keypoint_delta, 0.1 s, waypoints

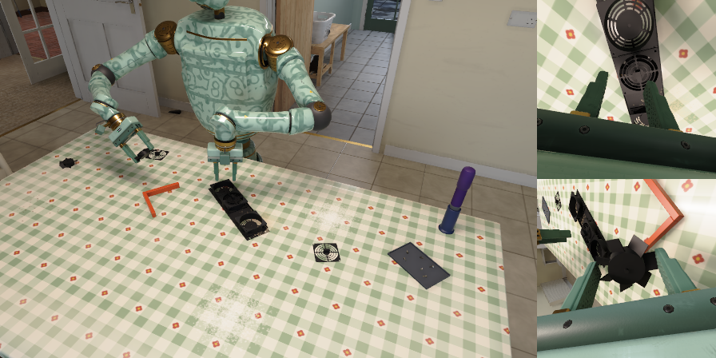R -434 676 1099, 63 66 -41, -74 67 -5, 68. L -139 711 1008, -6 100 1, 100 5 6, 46. Base. Camera 821, 0 58 81, 100 -1 0

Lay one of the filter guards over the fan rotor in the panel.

R517507507519445507551457477 L495494504485502487488495518 B500500500
